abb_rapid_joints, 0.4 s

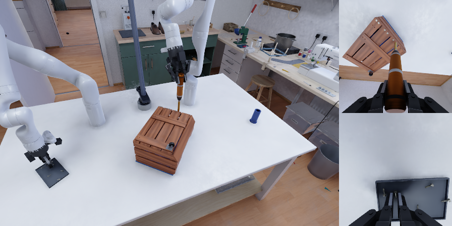R joints -68 42 -35 122 48 31 115, 327 -576 28, 0 0 -100, 88 47 0, 8. L joints 45 -9 -16 108 26 71 104, 311 126 376, 48 6 -88, -14 99 0, 31. Camera 1016 -216 807, -71 29 -64, 36 93 3
T_ROB_R: MoveAbsJ [-67.9,41.7,-35.3,121.5,47.8,31.4,114.9], vmax, fine, tool0;
T_ROB_R: g_MoveTo 8.1;
T_ROB_L: MoveAbsJ [44.8,-8.5,-16.4,108.1,25.6,71.0,104.3], vmax, fine, tool0;
T_ROB_L: g_MoveTo 30.6;

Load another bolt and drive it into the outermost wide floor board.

T_ROB_R: MoveAbsJ [-67.9,41.9,-35.2,121.6,47.8,31.1,114.8], vmax, fine, tool0;
T_ROB_R: g_MoveTo 9.0;
T_ROB_L: MoveAbsJ [44.7,-8.5,-16.4,109.3,25.9,69.9,103.7], vmax, fine, tool0;
T_ROB_L: g_MoveTo 1.1;
